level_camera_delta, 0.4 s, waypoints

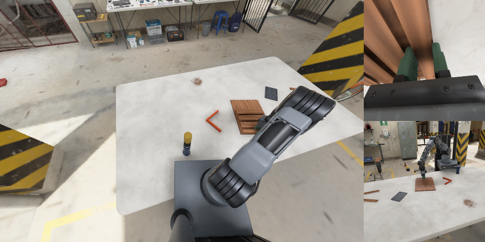R 510 706 391, -12 99 -1, 1 -1 -100, 27. Base. Camera 733, 0 83 55, 100 0 0

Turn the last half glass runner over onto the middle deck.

R500500500501500500515
